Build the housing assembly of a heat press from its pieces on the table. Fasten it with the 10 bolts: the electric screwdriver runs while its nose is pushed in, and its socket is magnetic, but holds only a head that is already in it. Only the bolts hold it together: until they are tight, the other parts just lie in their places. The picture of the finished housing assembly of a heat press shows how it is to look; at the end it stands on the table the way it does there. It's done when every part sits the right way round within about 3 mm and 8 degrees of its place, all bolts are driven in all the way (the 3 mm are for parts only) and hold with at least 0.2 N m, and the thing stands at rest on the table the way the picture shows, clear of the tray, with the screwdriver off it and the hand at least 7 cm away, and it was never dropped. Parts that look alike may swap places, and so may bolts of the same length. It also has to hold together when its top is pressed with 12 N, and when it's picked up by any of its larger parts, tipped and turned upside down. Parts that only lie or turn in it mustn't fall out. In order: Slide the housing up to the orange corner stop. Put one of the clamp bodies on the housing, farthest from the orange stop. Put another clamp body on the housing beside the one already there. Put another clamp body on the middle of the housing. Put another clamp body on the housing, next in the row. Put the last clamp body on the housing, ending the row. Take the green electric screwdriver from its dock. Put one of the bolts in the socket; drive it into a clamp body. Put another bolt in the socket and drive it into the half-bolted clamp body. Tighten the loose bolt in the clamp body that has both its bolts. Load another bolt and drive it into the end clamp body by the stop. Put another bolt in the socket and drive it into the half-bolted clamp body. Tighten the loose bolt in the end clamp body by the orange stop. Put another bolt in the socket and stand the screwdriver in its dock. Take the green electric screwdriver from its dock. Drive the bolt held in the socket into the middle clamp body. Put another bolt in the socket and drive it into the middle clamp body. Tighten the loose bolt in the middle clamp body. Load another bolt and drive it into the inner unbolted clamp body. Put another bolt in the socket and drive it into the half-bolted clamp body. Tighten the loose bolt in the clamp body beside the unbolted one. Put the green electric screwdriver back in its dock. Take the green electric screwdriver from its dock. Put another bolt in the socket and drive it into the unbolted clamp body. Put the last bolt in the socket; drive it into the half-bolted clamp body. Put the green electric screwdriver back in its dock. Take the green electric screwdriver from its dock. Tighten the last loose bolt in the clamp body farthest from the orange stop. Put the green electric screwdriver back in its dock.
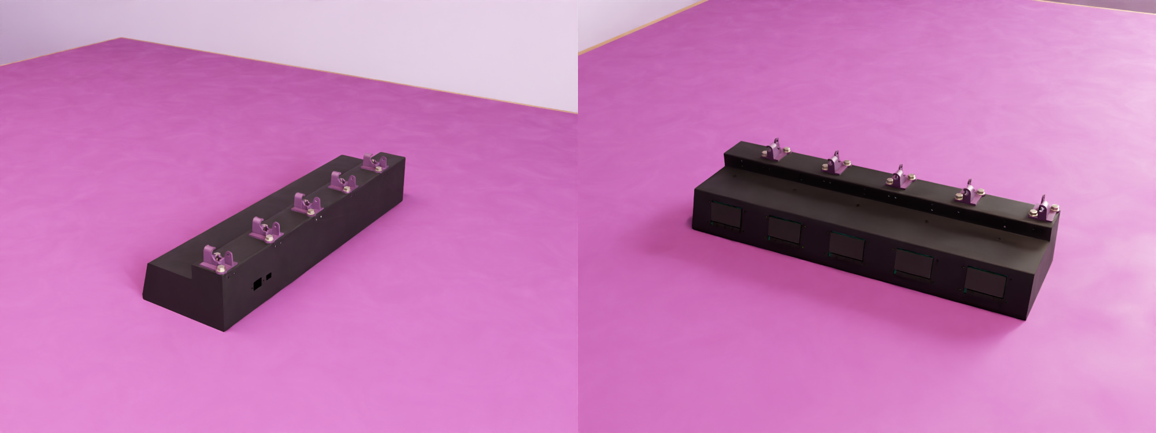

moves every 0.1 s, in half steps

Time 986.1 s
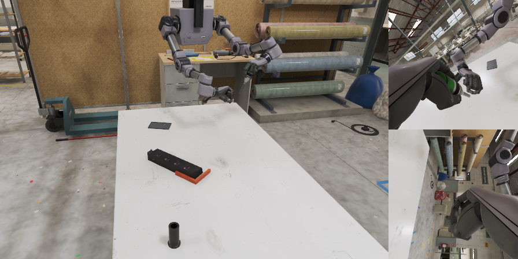C527 R566656654582554481538475589000t516541608i521550609m505544570r489541562l473538556e484614710 L589618664466593485582537543028t515475624i522432625m505432625r488457556l472460551e586592746

R466510507512516511500 L539520522508470500500t504465487i499520493
R465512506513516512500 L542520522508466500500i499520493
R465512506512518514500 L545522525510464498500i499520493
R465510506512518514500 L544522526510464498500i499520493
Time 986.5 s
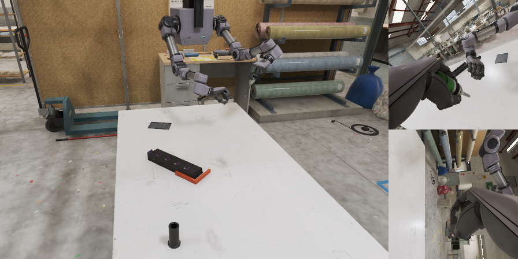C527 R558659656573564476551472581000t516541608i521550609m505544570r489541562l473538556e478623717 L598623669471594484569533565028t514475624i522432625m505432625r488457556l472460551e588603755

R464512508513518512500 L544522529510466498500i499520493m499519491
R463510505513518512500 L544520529508466500500t505466487i499520493m499519491
R462510503514516515500 L545520527508466500500i499520493m499519491
R465510503514516515500 L542520528510466498500i499520493m499519491
